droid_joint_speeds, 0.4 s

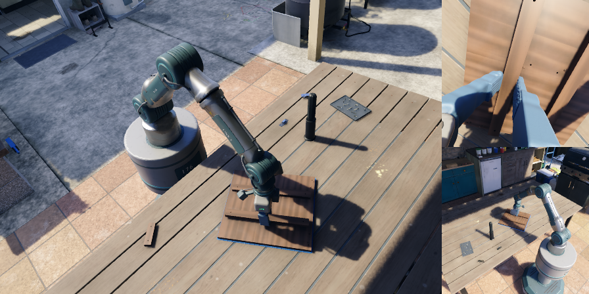R joints 1 40 93 0 46 -34, 626 -13 792, 0 0 -100, -53 84 0, 24. Torso joints 58. Base. Camera 1044 -436 1770, -57 40 -72, 69 71 -15

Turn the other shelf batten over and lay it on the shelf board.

[0.00, 0.01, 0.01, 0.00, -0.01, 0.00, 1.00, 0.000, 0.000, 0.000, 0.000]
